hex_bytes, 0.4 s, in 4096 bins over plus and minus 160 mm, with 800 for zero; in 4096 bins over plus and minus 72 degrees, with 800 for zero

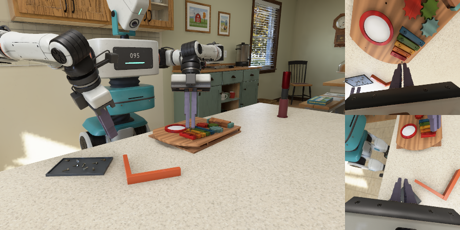R -181 198 601, 12 87 48, 64 30 -71, 10. L 54 206 682, -4 90 -43, 100 1 -9, 6. Base. Camera 283, 0 25 97, 100 2 0

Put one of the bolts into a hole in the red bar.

52577977A744609AEAEC682680D837800800800F8C800800800
